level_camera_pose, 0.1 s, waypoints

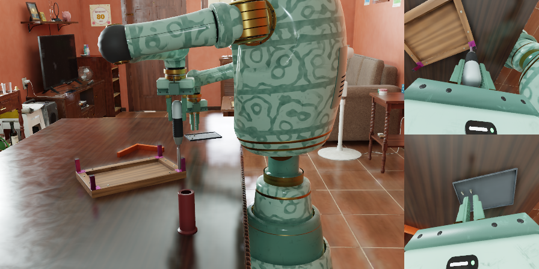R -45 437 1778, 0 100 -1, 95 1 32, 9. L -85 276 1270, 0 100 3, 100 0 -7, 32. Base. Camera 483, -1 26 97, 100 3 0
R489609695500600499595501532009 L479569567500600503600500493032 B500500500

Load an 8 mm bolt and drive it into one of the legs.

R489609695500600499595500532010 L478569567500600503600500493022
